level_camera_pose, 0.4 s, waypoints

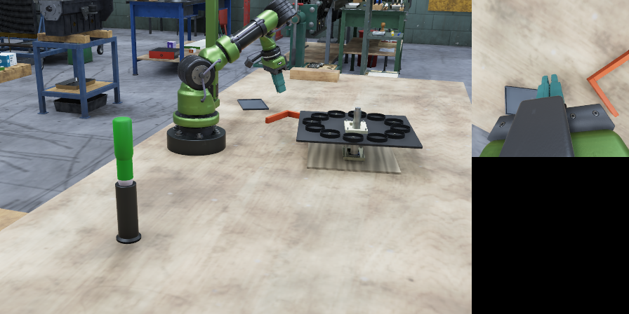R 169 427 1976, 30 94 14, 41 1 -91, 6. Camera 504, 0 33 94, 100 -1 0
R542607744530594514541501409006

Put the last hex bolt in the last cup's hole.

R557602724547588502503500400000
